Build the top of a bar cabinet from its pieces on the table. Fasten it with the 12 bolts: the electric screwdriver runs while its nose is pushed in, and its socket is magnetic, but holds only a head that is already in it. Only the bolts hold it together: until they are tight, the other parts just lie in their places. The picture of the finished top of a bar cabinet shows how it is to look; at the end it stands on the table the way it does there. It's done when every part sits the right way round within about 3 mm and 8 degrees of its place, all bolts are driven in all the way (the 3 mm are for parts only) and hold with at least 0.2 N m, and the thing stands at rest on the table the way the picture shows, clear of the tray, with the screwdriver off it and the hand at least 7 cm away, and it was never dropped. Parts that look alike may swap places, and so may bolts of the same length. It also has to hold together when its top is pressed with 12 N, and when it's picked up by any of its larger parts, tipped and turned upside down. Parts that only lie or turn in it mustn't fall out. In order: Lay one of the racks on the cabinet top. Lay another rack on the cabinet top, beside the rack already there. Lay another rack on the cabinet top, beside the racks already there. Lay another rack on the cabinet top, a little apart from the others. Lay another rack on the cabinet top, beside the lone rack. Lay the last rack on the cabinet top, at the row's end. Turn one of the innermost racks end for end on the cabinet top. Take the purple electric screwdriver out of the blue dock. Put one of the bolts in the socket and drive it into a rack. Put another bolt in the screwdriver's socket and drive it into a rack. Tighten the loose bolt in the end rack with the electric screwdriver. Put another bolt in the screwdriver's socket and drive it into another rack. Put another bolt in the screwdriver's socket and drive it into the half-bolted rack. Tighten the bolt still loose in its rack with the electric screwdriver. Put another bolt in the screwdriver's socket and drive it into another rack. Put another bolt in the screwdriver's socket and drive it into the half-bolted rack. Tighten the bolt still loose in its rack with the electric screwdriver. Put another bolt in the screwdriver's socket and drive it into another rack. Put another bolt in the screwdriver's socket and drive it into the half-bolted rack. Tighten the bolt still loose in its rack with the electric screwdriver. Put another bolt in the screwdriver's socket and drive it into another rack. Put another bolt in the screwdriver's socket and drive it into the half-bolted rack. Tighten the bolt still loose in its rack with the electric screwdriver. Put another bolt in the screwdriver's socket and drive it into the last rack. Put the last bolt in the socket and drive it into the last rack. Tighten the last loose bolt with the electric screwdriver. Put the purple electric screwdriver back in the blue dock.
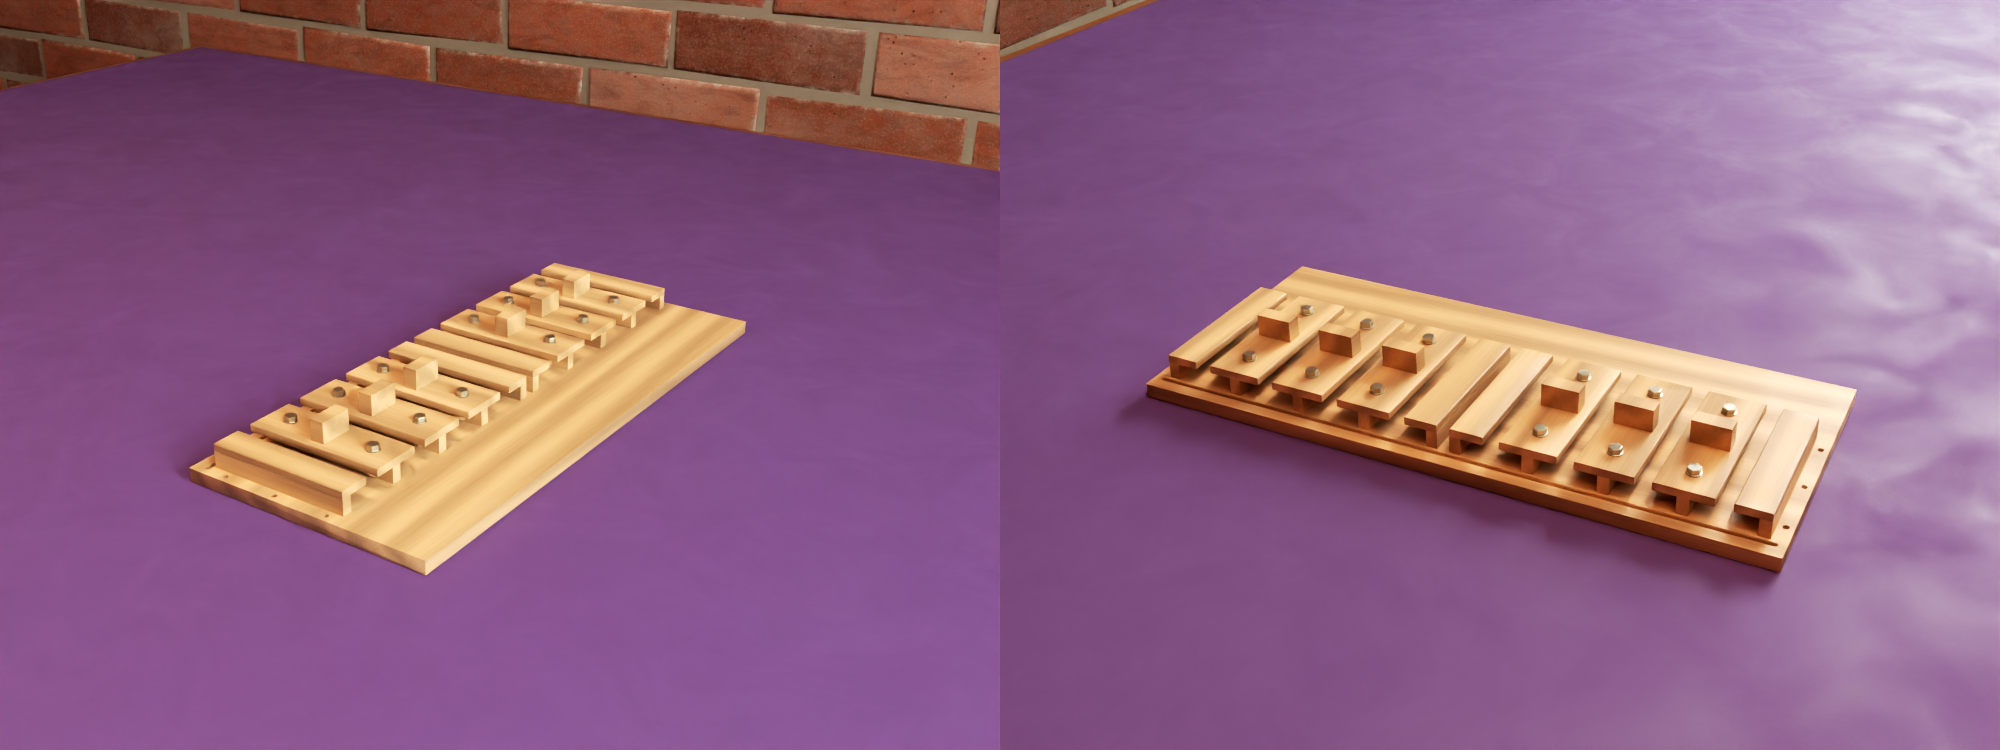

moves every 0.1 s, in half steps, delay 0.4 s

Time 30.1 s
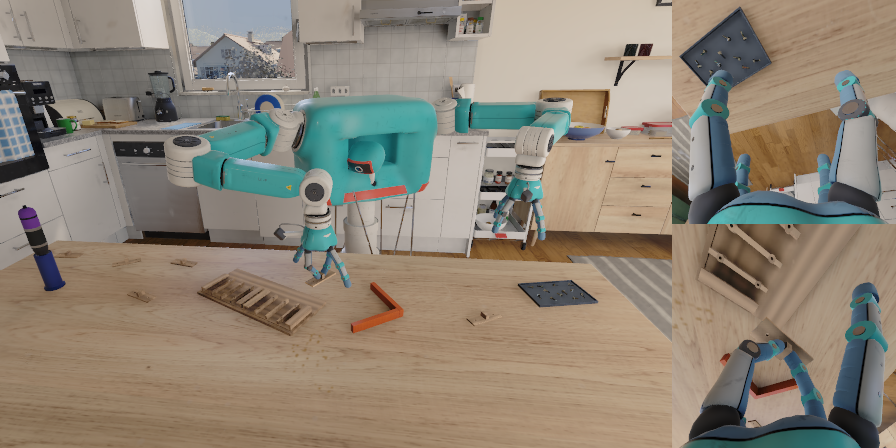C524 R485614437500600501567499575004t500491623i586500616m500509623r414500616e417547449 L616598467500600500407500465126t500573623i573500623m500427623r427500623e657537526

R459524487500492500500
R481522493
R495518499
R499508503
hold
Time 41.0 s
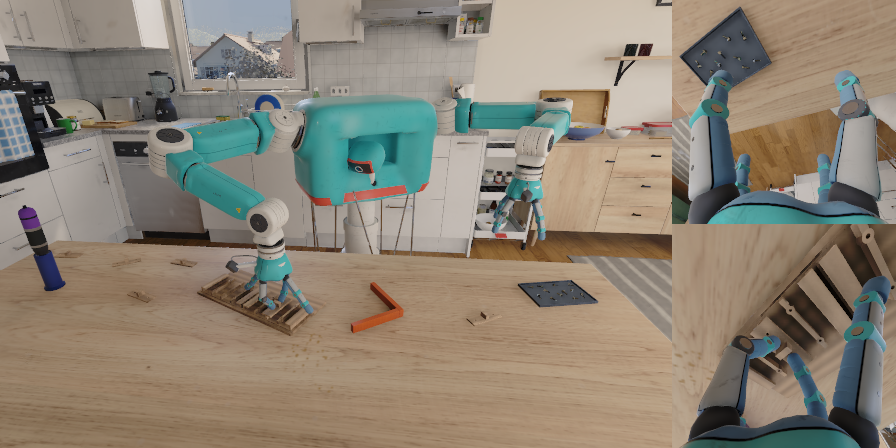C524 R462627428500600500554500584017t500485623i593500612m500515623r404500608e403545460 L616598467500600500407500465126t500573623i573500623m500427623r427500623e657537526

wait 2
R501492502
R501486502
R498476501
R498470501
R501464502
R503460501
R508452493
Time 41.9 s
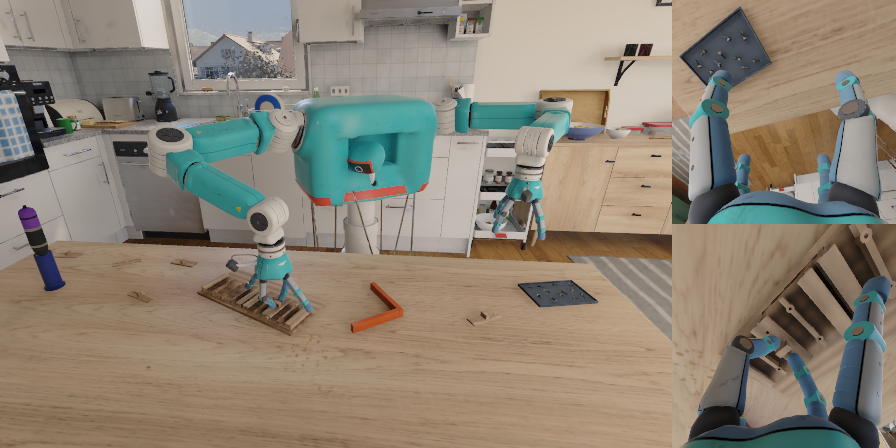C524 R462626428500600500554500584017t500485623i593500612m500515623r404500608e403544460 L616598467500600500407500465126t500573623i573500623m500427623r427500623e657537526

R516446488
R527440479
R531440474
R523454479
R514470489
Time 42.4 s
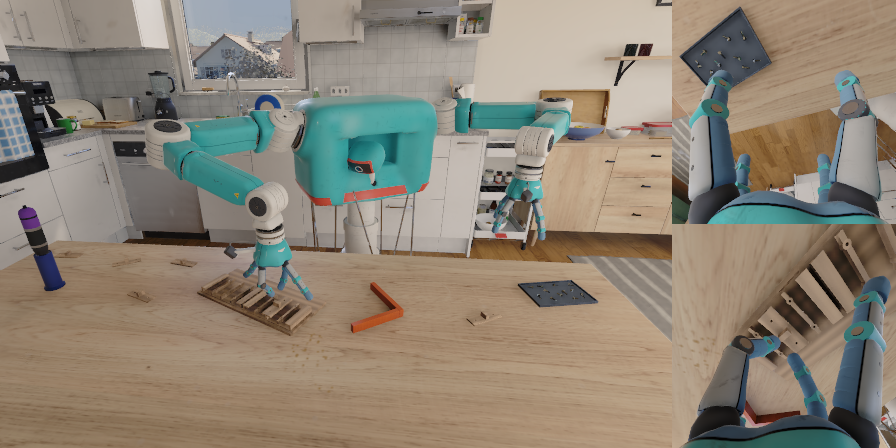C524 R463617428500600500554500584017t500485623i593500612m500515623r404500608e403540461 L616598467500600500407500465126t500573623i573500623m500427623r427500623e657537526

R507484496
hold
hold
hold
hold
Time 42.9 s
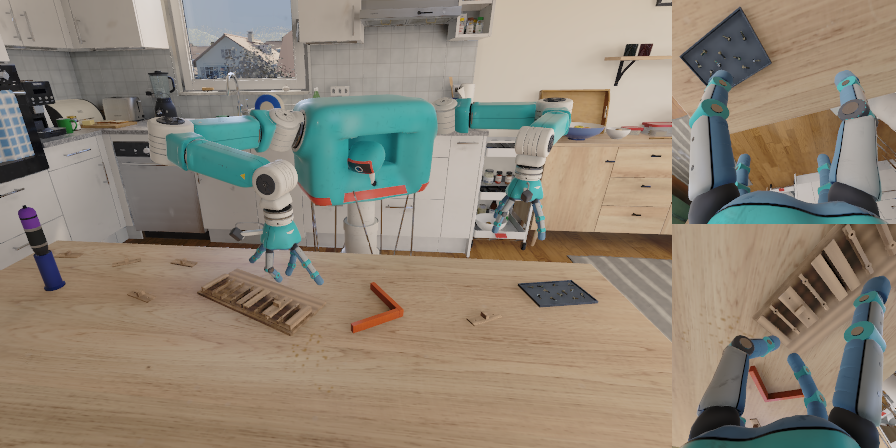C524 R469604422500600500554500584017t500485623i593500612m500515623r404500608e407538457 L616598467500600500407500465126t500573623i573500623m500427623r427500623e657537526

hold
hold
hold
hold
hold
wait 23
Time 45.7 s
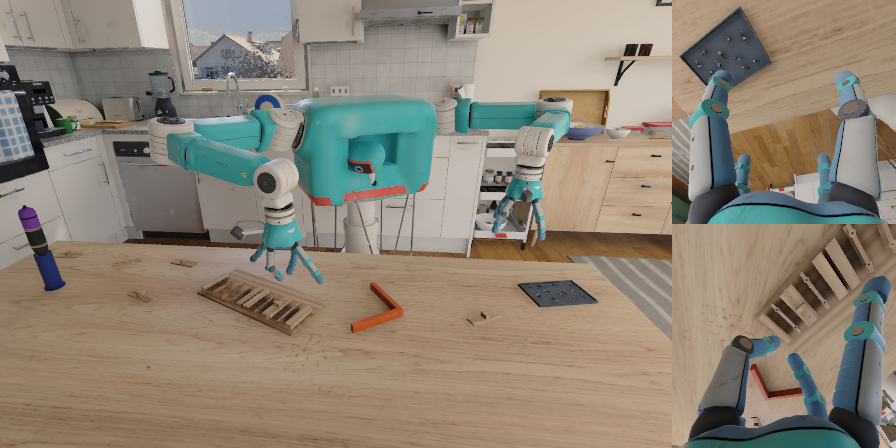C524 R469604422500600500554500584017t500485623i593500612m500515623r404500608e407537457 L616598467500600500407500465126t500573623i573500623m500427623r427500623e657537526

hold
B497500500
B486500500
B471500500
B458500500
B449500499
B446500499
R498498501 L499498498 B448500499
B455500499
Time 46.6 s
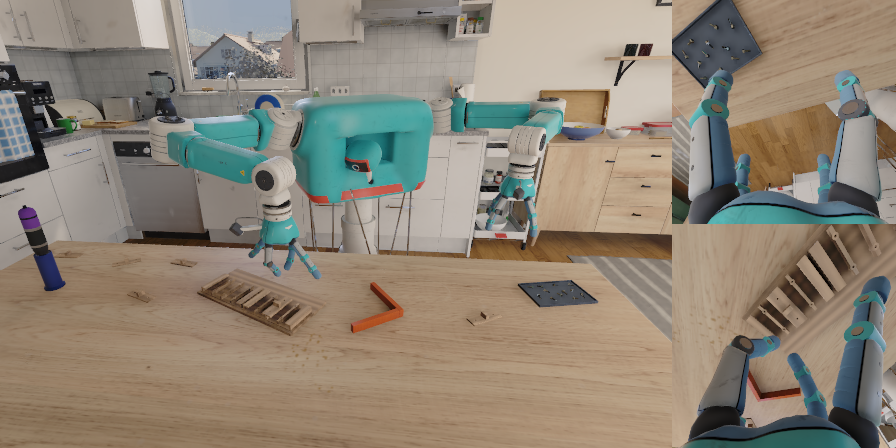C524 R466604430500600500554500584017t500485623i593500612m500515623r404500608e405537463 L613598475500600500407500465126t500573623i573500623m500427623r427500623e655537532

B466500499
B481500499
R500500496 L501500495 B493500496
R495500499502502499500 L497500490500502500500 B499500489
R482498509500504500500 L486498485500506500500 B500500479
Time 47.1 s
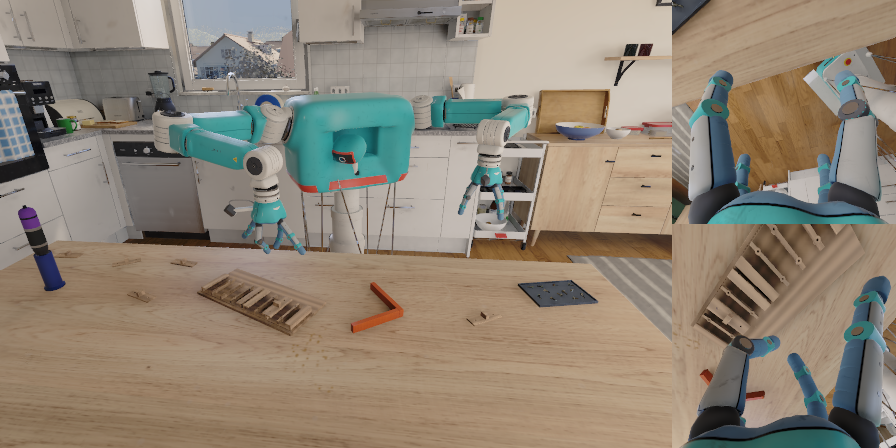C524 R457604455500600500554500584017t500485623i593500612m500515623r404500608e395537488 L603597499500600500407500465126t500573623i573500623m500427623r427500623e645537556

R467494518500506500500 L476494484500508500500 B500499469
R460496519500508500500 L473494480500508500500 B501498461
R462498516500508500500 L470498474500508500500 B501497453
R465498516500508500500 L468498474500508500500 B501496444
R465496520500508500500 L468496479500506500500 B501495438
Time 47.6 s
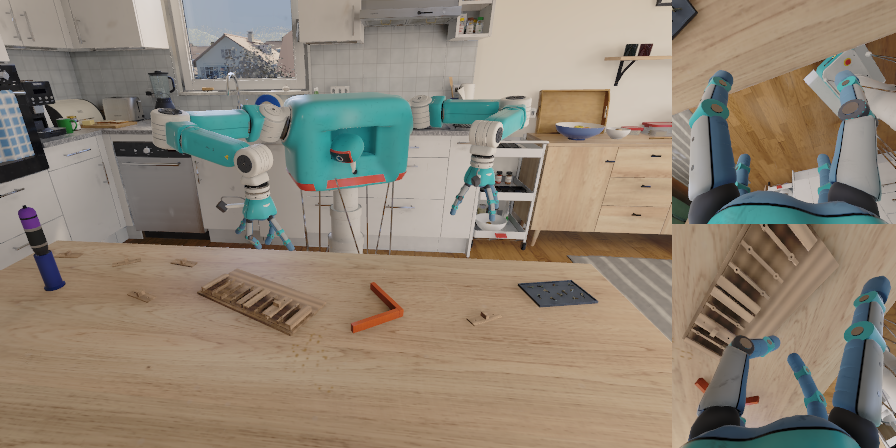C524 R448604461500600500559500581017t500485623i593500612m500515623r404500608e390537497 L597598496500600500404500471126t500573623i573500623m500427623r427500623e642537555

R467496520500508500500 L468496485499506498500 B500492434
R473498515 L472498488500506500500 B500490430
R474498516500504500500 L471496492 B500488425
R477498515500504500500 L472496492500504500500 B499485425
R483498510 L480498497 B498482426
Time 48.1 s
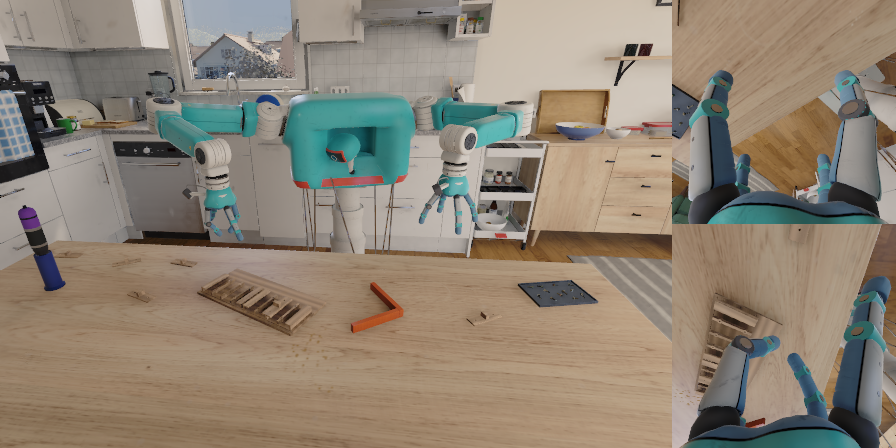C524 R418604482500600500579500562017t500485623i593500612m500515623r404500608e372532530 L571597475500600500400500497126t500573623i573500623m500427623r427500623e629538524

R486496507 L486498503 B498480424
R485496505 L486496504 B498477424
R487498504 L485496504 B499474425
R490498502 L491496505 B499472429
R492496497 L498498506 B499469434
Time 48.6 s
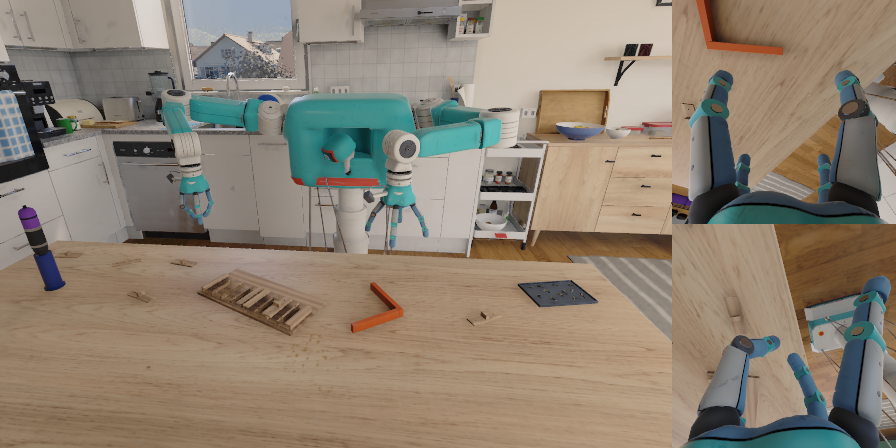C524 R390604515500600500594500534017t500485623i593500612m500515623r404500608e364529575 L532598460500600501404500530126t500573623i573500623m500427623r427500623e603539489

R495496490500498500500 L505498504499496502500 B500467437
R496496493 L503498505 B502465435
R495498497500498500500e499494496 L501496506500498500500 B504463443
R497498483500494500500 L512496504500496498500 B506461462
R501496450500488500500 L541498494500488500500 B506459484
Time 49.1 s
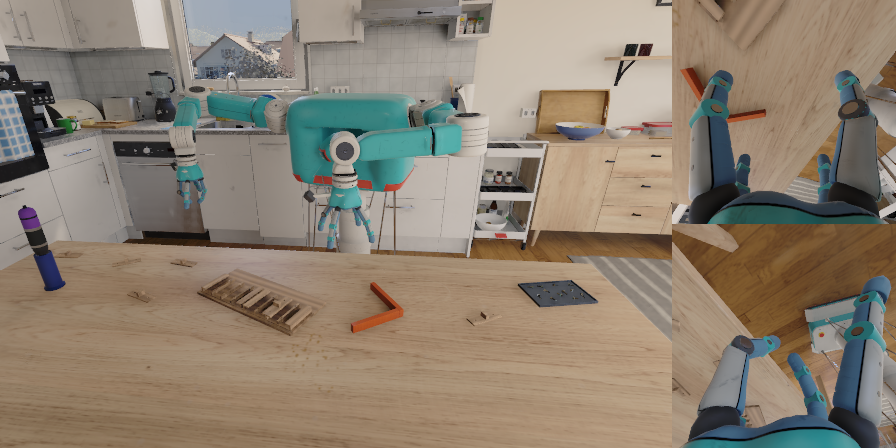C524 R376604547501600500600499509017t500485623i593500612m500515623r404500608e370529613 L501598459500600501415500552126t500573623i573500623m500427623r427500623e575539467

R505496430500486500500 L559500488500484500500 B505458495
R506496442500488500500 L551496493500488500500 B504457497
R504496468500492502500 L530494502500494500500 B506457498
R503496486 L516496503500496500500 B515457499
R501500486500496500500 L512498498500496500500 B528457511
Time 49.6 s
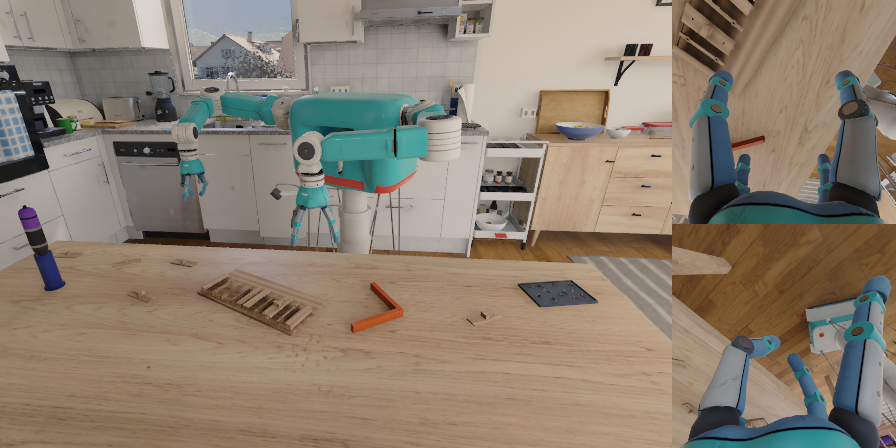C524 R371604562501600500600499498017t500485623i593500612m500515623r404500608e377530634 L486598461500600500421500561126t500573623i573500623m500427623r427500623e556538454

R499502466500494498500 L518502488500494500500 B540458519
R503500460500494500500 L524502486500494500500 B550459521
R505496474500496500500 L520498494500496500500 B558460521
R504496488500496500500 L512496500 B563461522
R502498492 L508496498502498498500 B564462523
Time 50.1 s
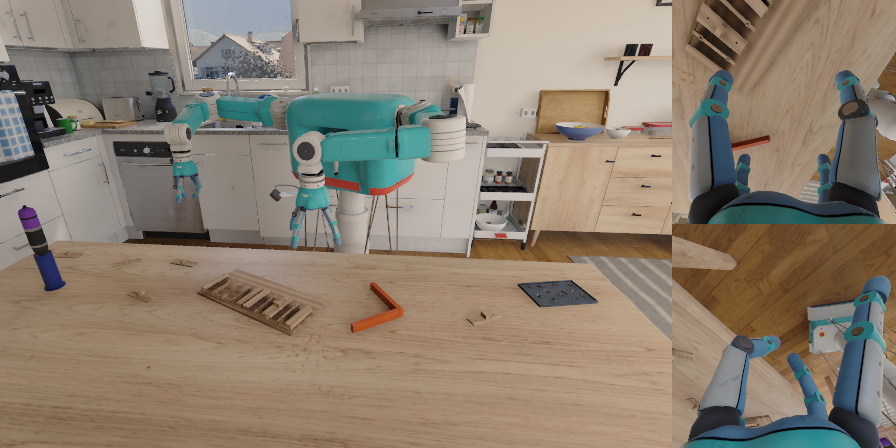C524 R367604554500600500600500500017t500485623i593500612m500515623r404500608e373535627 L483597455500600500420500560126t500573623i573500623m500427623r427500623e555538447

R504496494 L508496496 B561463523
R506496498 L508496498 B555464523
R508494502 L508494502 B546465523
R506496500 L506496500 B535465524
R506496500 L508496500 B521465524
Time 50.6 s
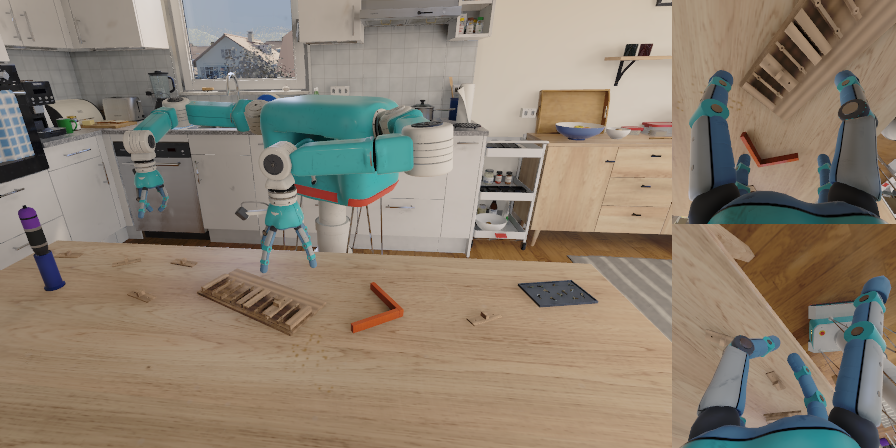C524 R349604524501600500600499503017t500485623i593500612m500515623r404500608e355537598 L468598429500600501418500557126t500573623i573500623m500427623r427500623e542537423

R508496498 L510496502498498502500 B509465529
R512494488498496500500 L522496502498496502500 B504465540
R513494477500494500500 L528498498500496500500 B503467538
R508500479 L520500496500496500500 B502469545
R511500473500496500500 L526496499500494500500 B502469561
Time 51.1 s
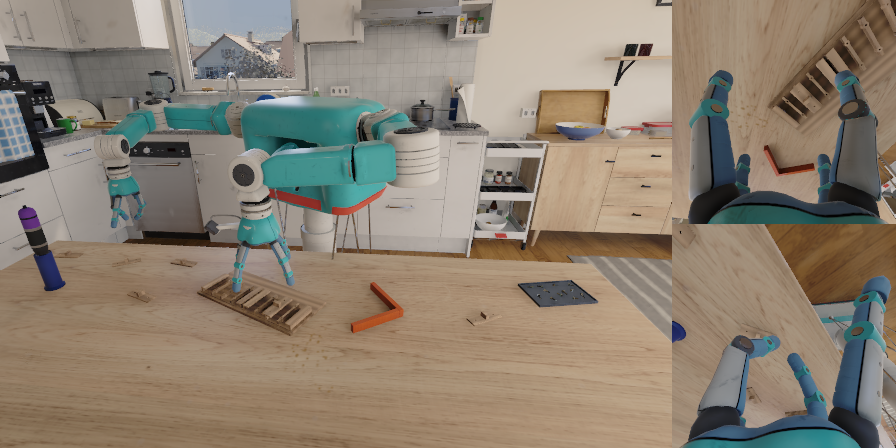C524 R340604508501600500600499505017t500485623i593500612m500515623r404500608e343537582 L461598415500600501417500556126t500573623i573500623m500427623r427500623e532537408

R524494467500492502500 L540496501500492500500 B502472557
R516496485500496502500 L523496499500498500500 B502475550
R504500499 L503498495 B502476550
R502498509500502500500 L495496494500502500500 B503478540
R495496521500506500500 L484496492500506500500 B503479524
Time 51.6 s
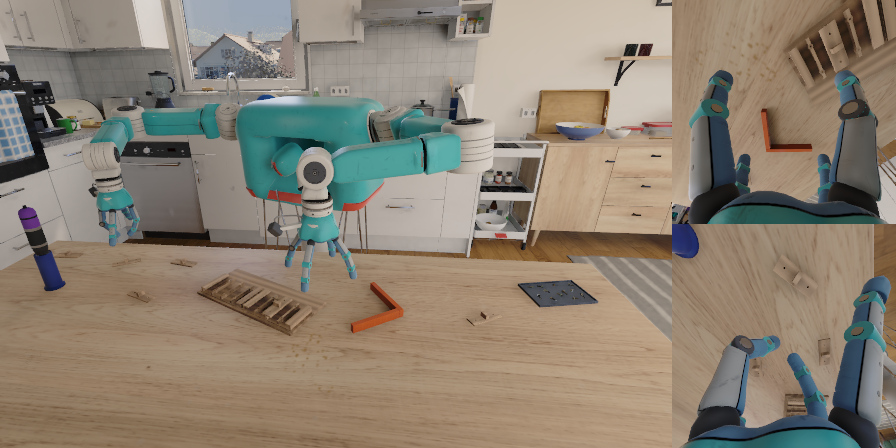C524 R352604477501600500596499529017t500485623i593500612m500515623r404500608e335539550 L493597416500600500406500533126t500573623i573500623m500427623r427500623e561537424

R480498537500510500500 L466496489500510500500
R477496543498510499500 L462496492500510500500
R482496540500510500500 L465496495500508500500
R490496526 L476498495500506500500
R495496513501504498500 L489496496
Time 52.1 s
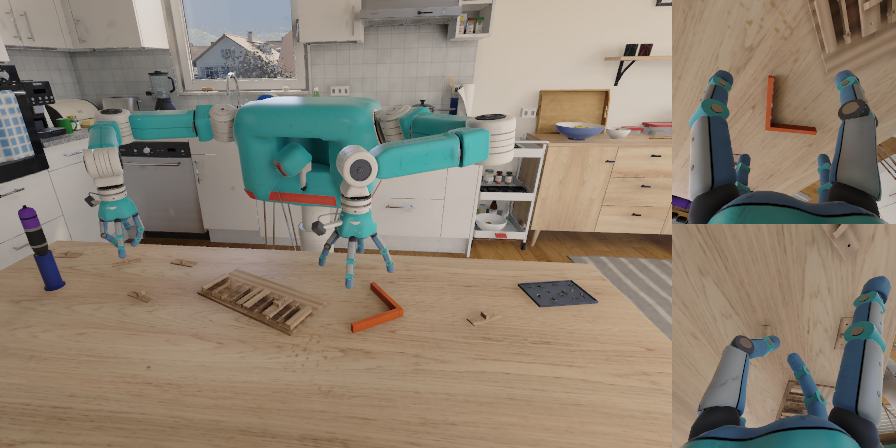C524 R361604463500600500592500540017t500485623i593500612m500515623r404500608e335539529 L507598419500600500403500523126t500573623i573500623m500427623r427500623e577536439

R498496506 L496496500
R499496504
hold
L500496500500502500500
hold
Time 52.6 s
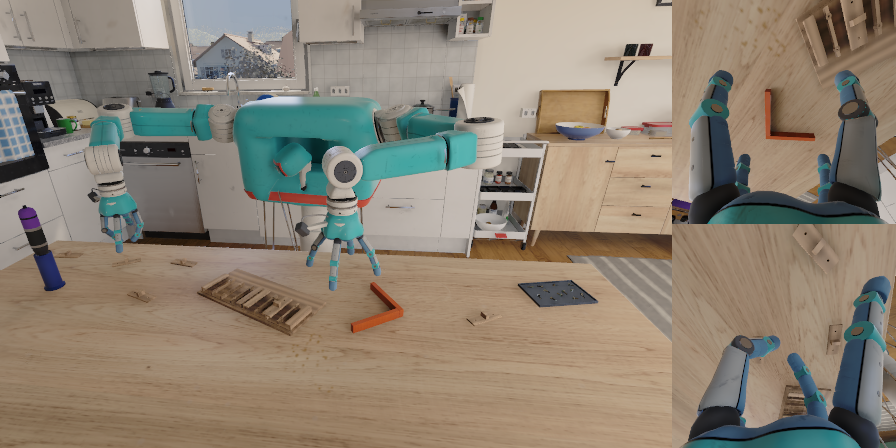C524 R358604470501600500594499534017t500485623i593500612m500515623r404500608e333536537 L501598417500600501404500528126t500573623i573500623m500427623r427500623e571538437

L501498503500500500500 B500500500
L501498503 E501500
R500496504 E515501
E543502
R501500498 E578503
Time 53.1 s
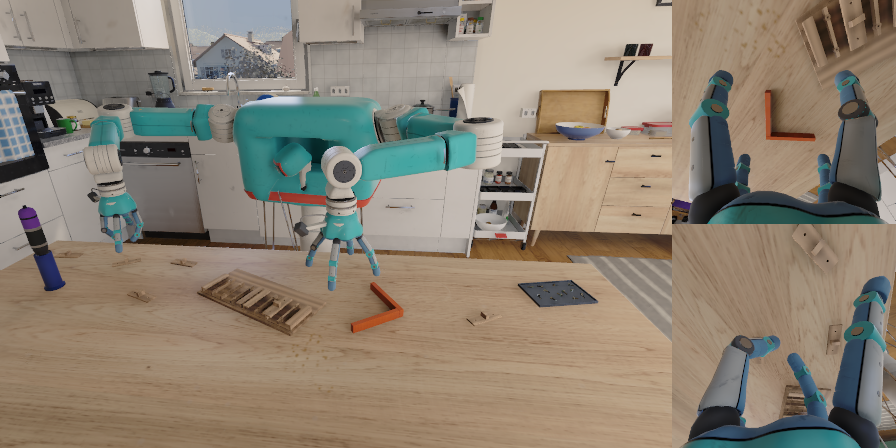C524 R357604470501600500594499534017t500485623i593500612m500515623r404500608e333536537 L501598417500600501404500529126t500573623i573500623m500427623r427500623e570538436

E607504
L502494504 E625505
E626506
E612505
E582504
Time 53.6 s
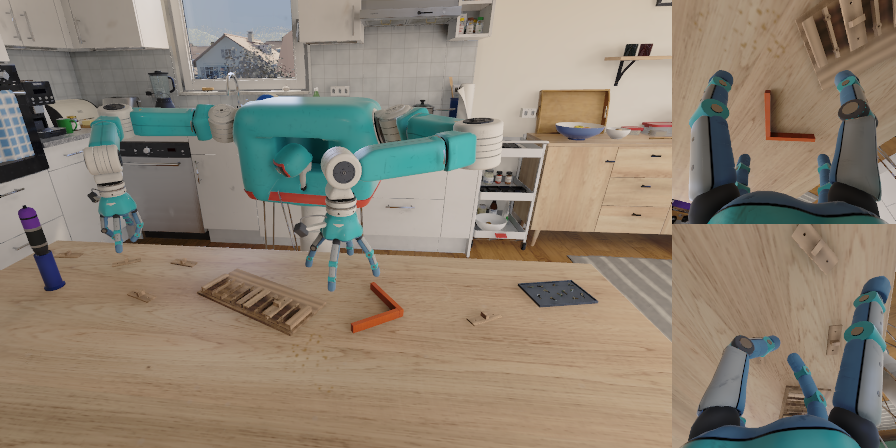C524 R357604470501600500594499534017t500485623i593500612m500515623r404500608e333536537 L500598417500600501404500529126t500573623i573500623m500427623r427500623e570538436

R501496502 E548502
hold
L498498501
R499496503
hold
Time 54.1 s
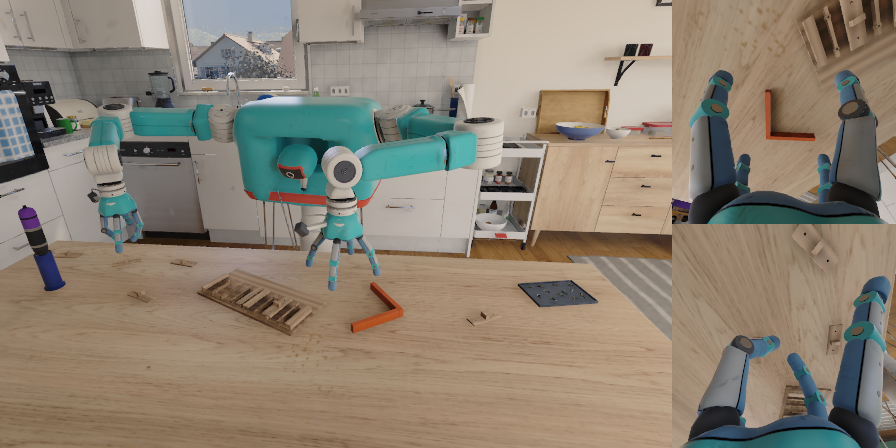C524 R357604470501600500594499534017t500485623i593500612m500515623r404500608e333536537 L501598417500600501404500528126t500573623i573500623m500427623r427500623e570538436

hold
hold
hold
hold
Li502500499r498500499
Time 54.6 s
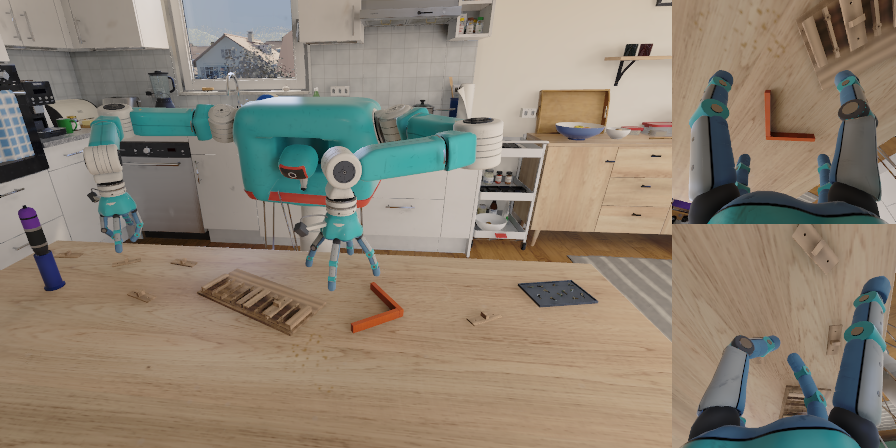C524 R357604470501600500594499534017t500485623i593500612m500515623r404500608e333536537 L501598417500600501404500528126t500573623i573500623m500427623r427500623e570538436

Li508500496r492500496
Li514500492r486500492
Li516500490r484500490
Li517500489r483500489
hold
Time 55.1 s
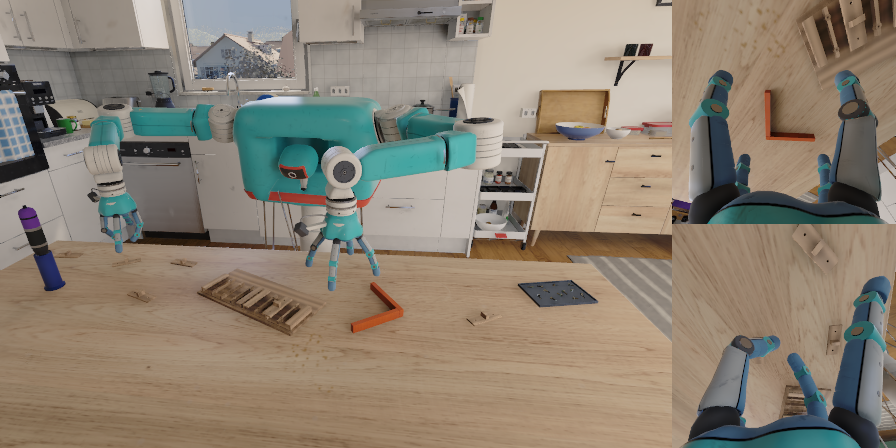C524 R357604470501600500594499534017t500485623i593500612m500515623r404500608e333536537 L501598417500600501404500528126t500573623i573500623m500427623r427500623e570538436

Li508500494r492500494
hold
hold
hold
Li502500498r498500498
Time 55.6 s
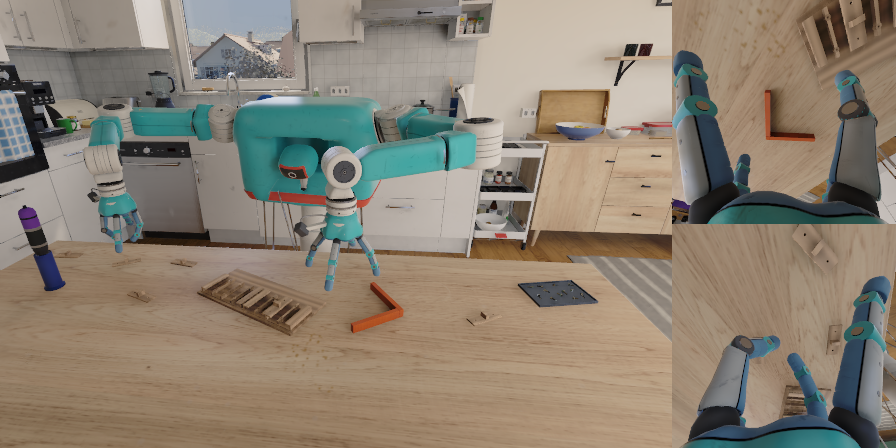C524 R357604470501600500594499534017t500485623i593500612m500515623r404500608e333536537 L501598417500600501404500528126t500573623i595500610m500427623r405500610e570538436

hold
hold
hold
hold
hold
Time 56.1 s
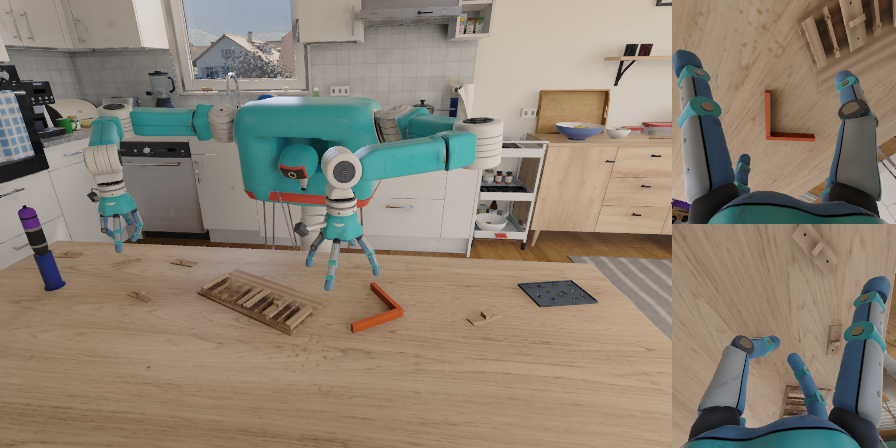C524 R357604470501600500594499534017t500485623i593500612m500515623r404500608e333536537 L501598417500600501404500528126t500573623i595500610m500427623r406500610e570538436

hold
hold
hold
hold
hold
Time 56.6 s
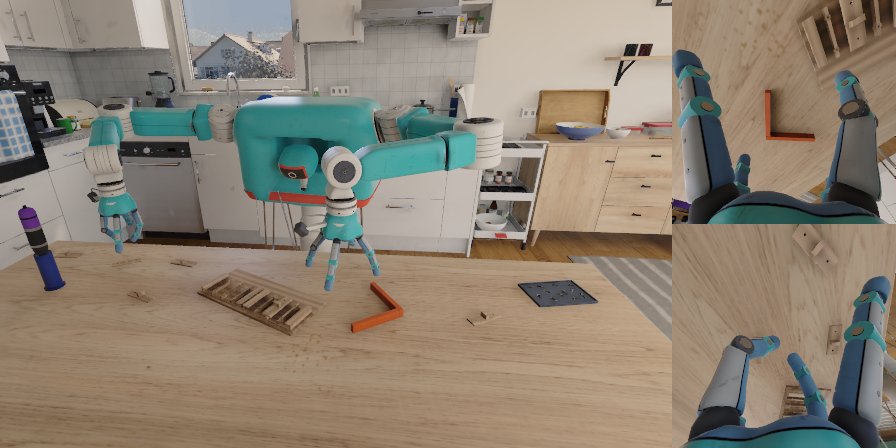C524 R357604470501600500594499534017t500485623i593500612m500515623r404500608e333536537 L501598417500600501404500528126t500573623i595500610m500427623r406500610e570538436

hold
hold
hold
hold
hold
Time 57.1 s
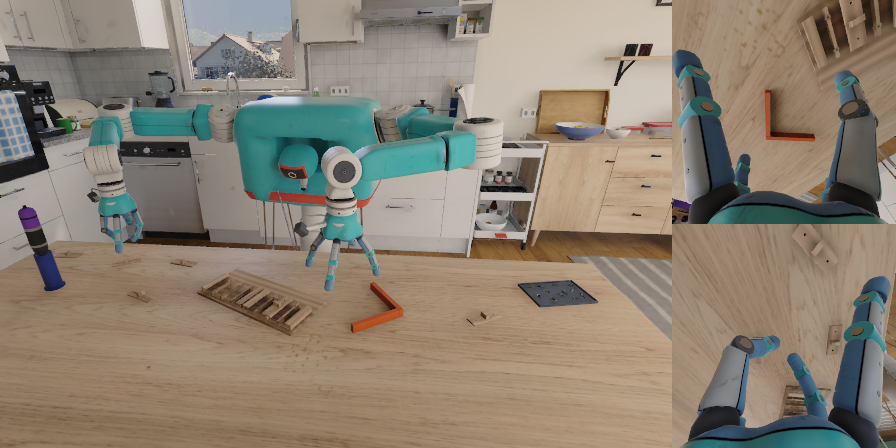C524 R357604470501600500594499534017t500485623i593500612m500515623r404500608e333536537 L501598417500600501404500528126t500573623i595500610m500427623r406500610e570538436

hold
hold
hold
hold
hold
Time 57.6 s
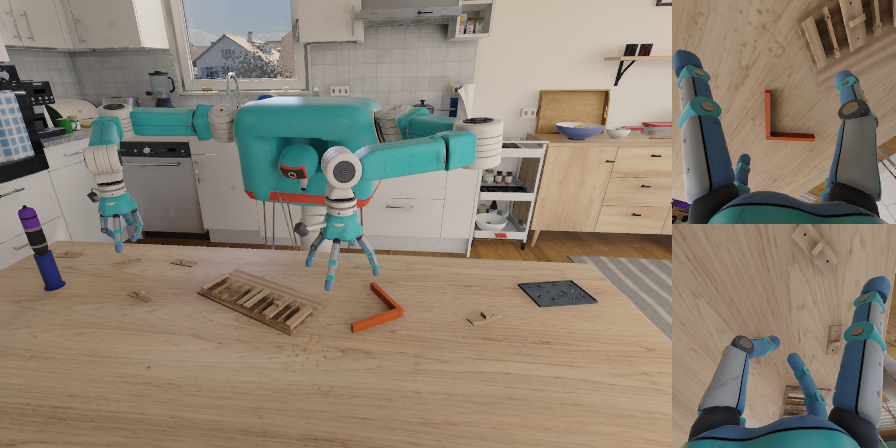C524 R357604470501600500594499534017t500485623i593500612m500515623r404500608e333536537 L501598417500600501404500528126t500573623i595500610m500427623r406500610e570538436

hold
hold
hold
hold
hold
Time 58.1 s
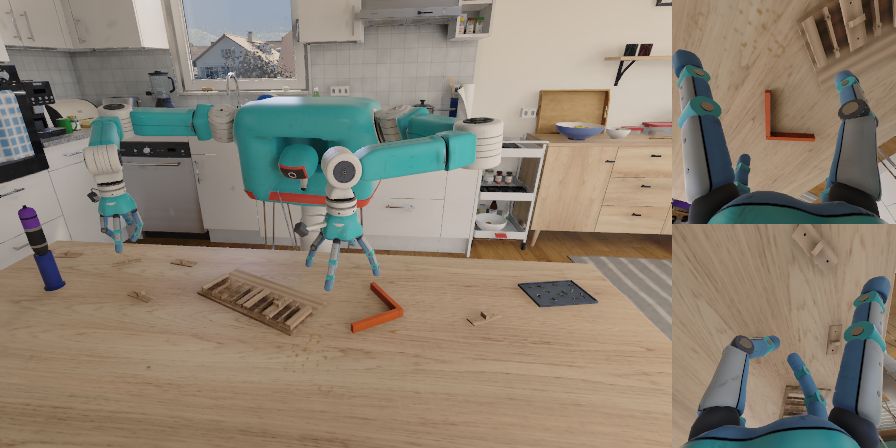C524 R357604470501600500594499534017t500485623i593500612m500515623r404500608e333536537 L501598417500600501404500528126t500573623i595500610m500427623r406500610e570538436

hold
R500498504t500497500m500503500 L503496503500498500500t500494500i502500498m500506500r498500498
R493504511 L511500502t500488500m500512500
R485510523 L524502502500494500500t500488500m500512500
R472520538503500501500 L542506504500490500500t500490500m500511500
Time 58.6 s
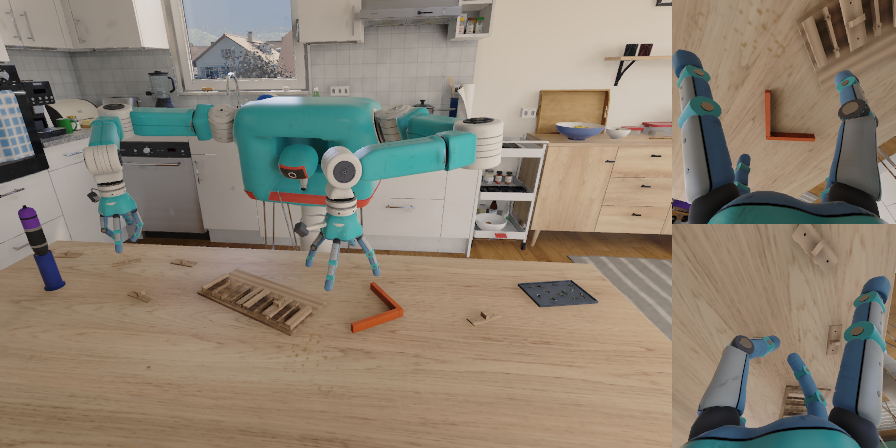C524 R357604470501600500594499534017t500485623i593500612m500515623r404500608e333536537 L501598417500600501404500528126t500573623i595500610m500427623r406500610e570538436

R462528553503498503500 L555510503498488501500t500493500m500511500
R453536563503498503500 L563514504500486500500t500495500m500511500
R452538567504498500500 L563512504500486500500t500495500m500511500
R452538565504498500500 L565512503500484500500t500495500m500511500
R457538557 L567514503500484500500t500493500m500511500
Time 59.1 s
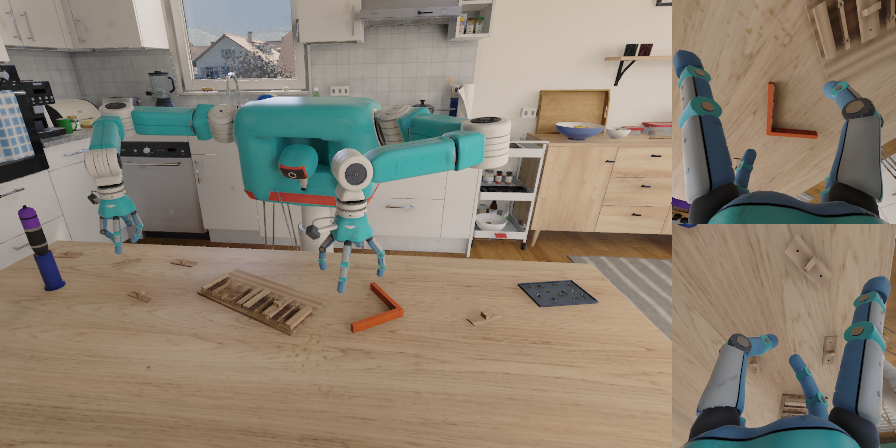C524 R353608476500600501594499535022t500482623i593500612m500518623r404500608e332536541 L507599417500600501403500523104t500559624i594500610m500441623r406500610e575538438

R473532536501500502500 L568514504500486500500t500492500m500512500
R489524517501500502500 L565512503500486500500t500492500m500512500
R498512505 L565512503500484500500t500492500m500512500
L565514503500484500500t500493500m500513500
L568514504499484498500t500489500m500513500
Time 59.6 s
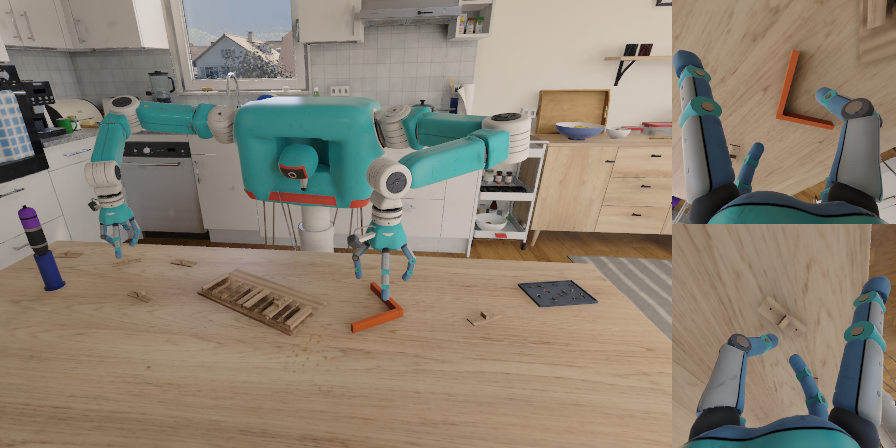C524 R341619492499600504593499536022t500482623i593500612m500518623r404500608e332533554 L525604418500600500400500509080t500550624i594500610m500457624r406500610e589538446

L565514503500486500500t500488500m500513500
L565512501500486500500t500487499m500506499
L566512501500486500500t500487499m500506499
L567514503500484500500t500487500
L565514503500484500500t500496499i501500499m500509497r498500499
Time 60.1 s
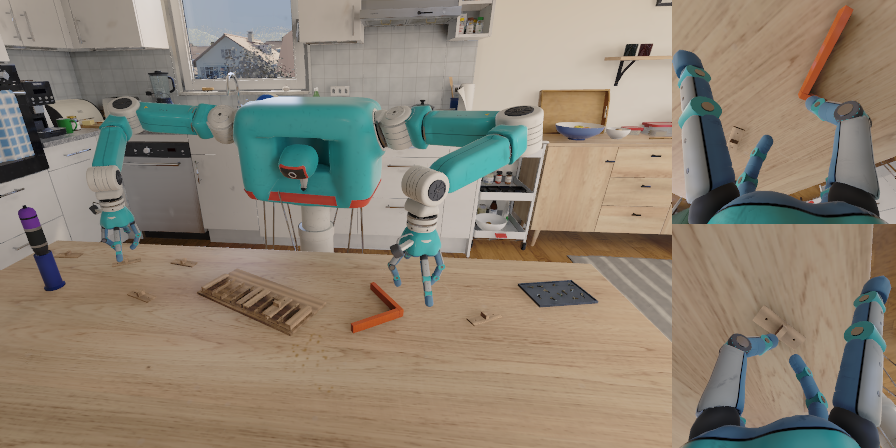C524 R340622493499600505593500536022t500482623i593500612m500518623r404500608e332534554 L542608418500600500400500495050t500537624i594500610m500474624r406500610e600536456

L565512503500486500500t500487493i499500500m500524487r501500500
L565512503500486500500t500478485i497500503m500535475r503500503
L565514503500484500500i495500504m500529478r505500504
L565514503499484498500t500489494i495500504m500513491r505500504
L565514503499486498500t500494498i495500504m500506497r505500504
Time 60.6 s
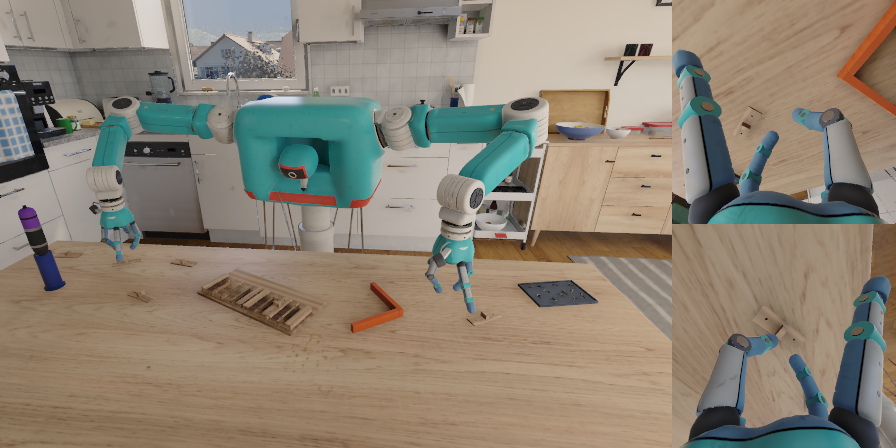C524 R340622493499600504593500536022t500482623i593500612m500518623r404500608e332534554 L560613419499600500402499481024t500521623i594500610m500484622r405500610e607533466

L558514502500488500500t500511507i499500501m500480511r501500501
L539520502500490500500t500507505i505500496r493500494
L518520502r493500494
L504512500
Lr497500497
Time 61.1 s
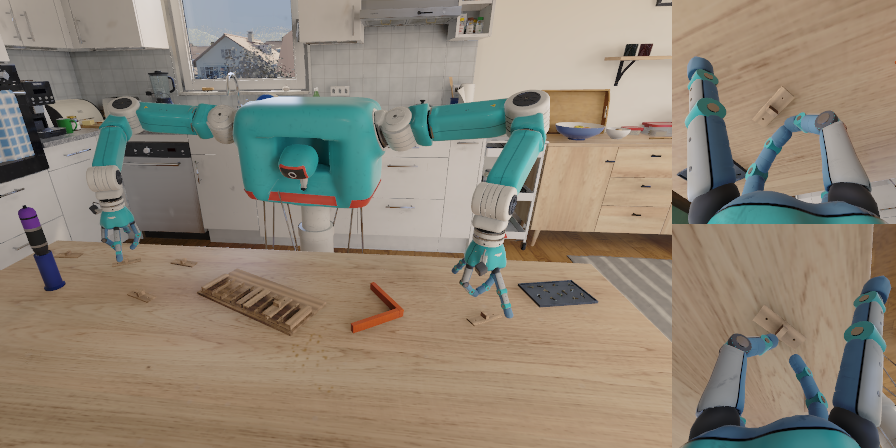C524 R340622493499600504593500536022t500482623i593500612m500518623r404500608e332534554 L578618419500600500405500468000t500511618i587500616m500502613r411500615e611530473

Li503500497
Lt500501500i503500497
Li503500497
Li505500496
hold
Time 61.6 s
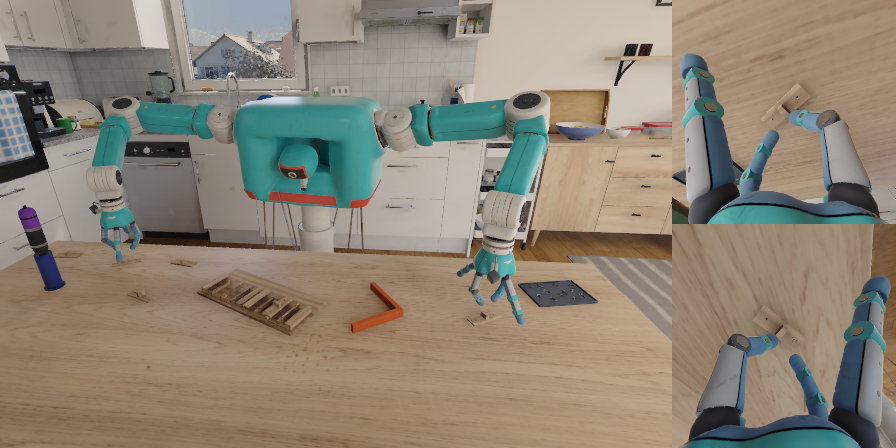C524 R340622493499600504593500536022t500482623i593500612m500518623r404500608e332534554 L581621419500600500406500465021t500517623i591500613m500483623r405500609e612531474

hold
hold
hold
hold
hold
hold
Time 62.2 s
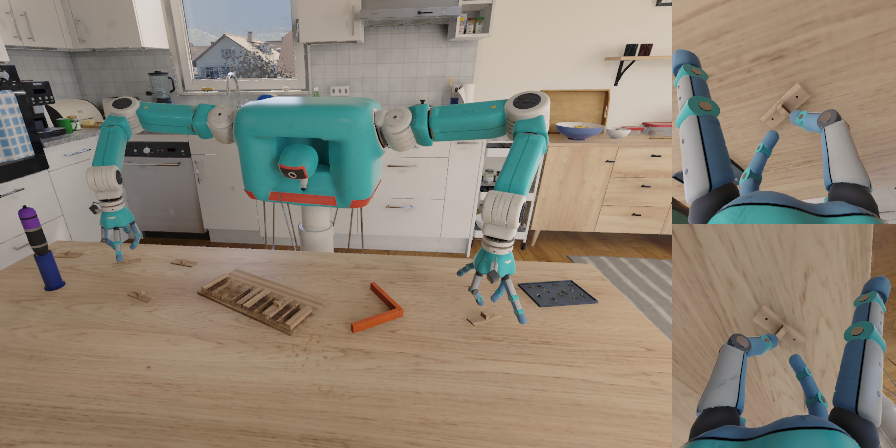C524 R340622493498600504593500536022t500482623i593500612m500518623r404500608e332534554 L581621419500600500406500465022t500518623i595500609m500482623r404500608e612531474

hold
hold
hold
hold
hold
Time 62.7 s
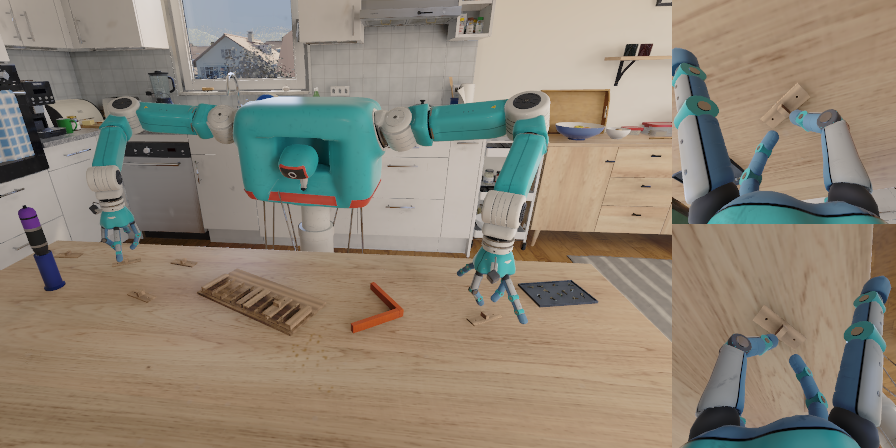C524 R340622493498600504593500536022t500482623i593500612m500518623r404500608e332534554 L581621419500600500406500465022t500518623i596500609m500482623r404500608e612531474

hold
hold
hold
hold
hold
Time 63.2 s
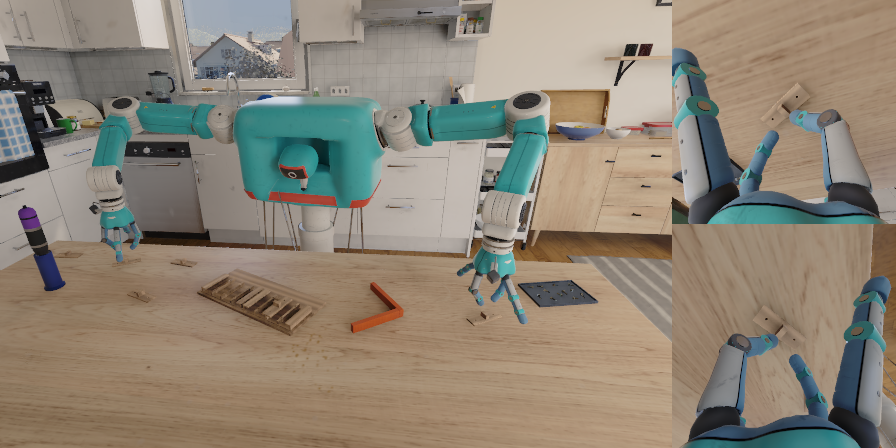C524 R340622493498600504593500536022t500482623i593500612m500518623r404500608e332534554 L581621419500600500406500465022t500518623i596500609m500482623r404500608e612531474

hold
hold
hold
hold
hold
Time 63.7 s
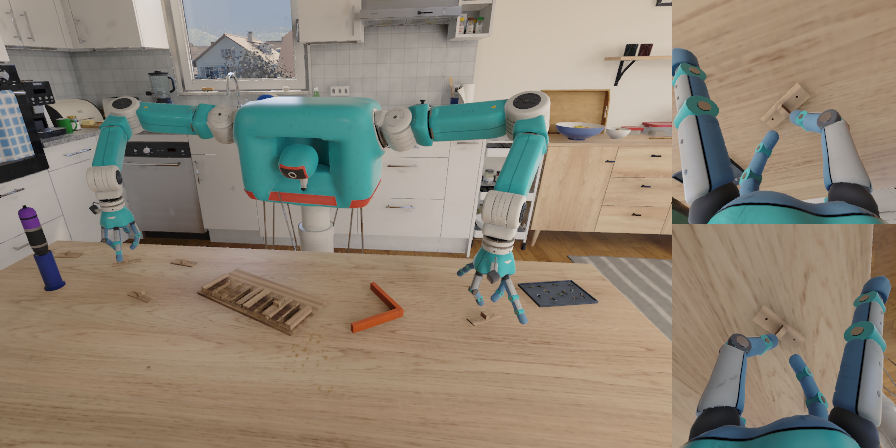C524 R340622493498600504593500536022t500482623i593500612m500518623r404500608e332534554 L581621419500600500406500465022t500518623i596500609m500482623r404500608e612531474

hold
hold
hold
hold
hold
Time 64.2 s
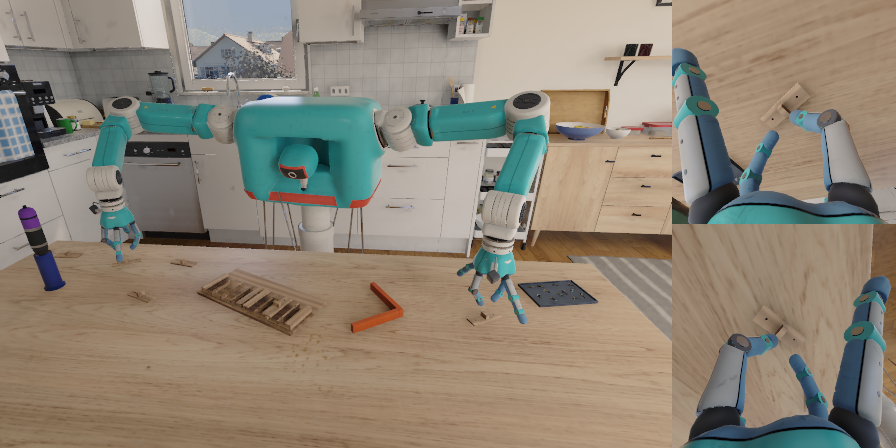C524 R340622493498600504593500536022t500482623i593500612m500518623r404500608e332534554 L581621419500600500406500465022t500518623i596500609m500482623r404500608e612531474

hold
hold
hold
hold
hold
